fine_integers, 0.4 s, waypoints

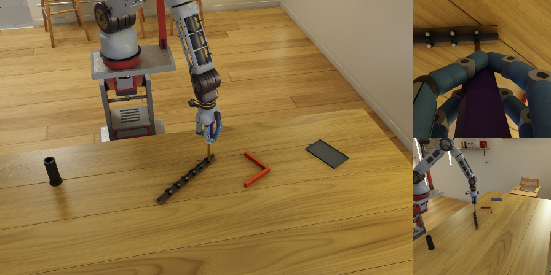R 668 282 141, -1 7 -100, -61 79 6, 0, tips 21 0 143, 18 9 146, -18 4 143, -18 -5 145. Base. Camera 1806 4 1125, -74 17 -64, 22 98 1
66778,28195,14125,-10071,29614,1063,0,2128,-21,14264,1842,862,14579,-1842,434,14316,-1842,-526,14502,0,0,0

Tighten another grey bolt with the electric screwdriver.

66888,27899,13930,-10084,29682,1629,0,1813,1826,13083,1842,-2737,12166,-1842,-2403,12356,-1842,2778,12188,0,-1,0
